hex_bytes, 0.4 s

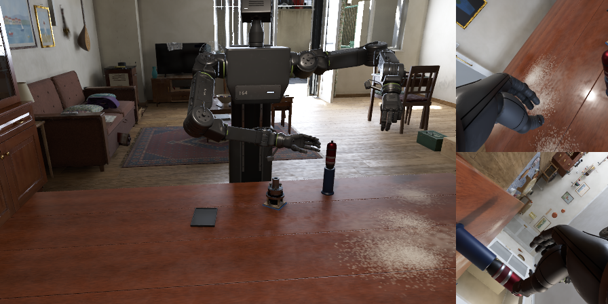R 318 438 1253, 57 4 -82, 82 6 57, 62, tips 12 3 105, 18 77 105, 3 77 105, -11 77 102, -24 79 90. L 545 320 1157, -1 100 0, 28 0 96, 17, tips 13 -25 104, 20 -54 106, 5 -54 105, -8 -34 55, -18 -33 50. Base. Camera 582, 0 33 94, 100 1 0

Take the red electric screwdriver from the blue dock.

7FB7E0A908008008003C6800800800800800800800800800800800800800800800800800800800800800CAD800800800800800800800800800800800800800800800800800800
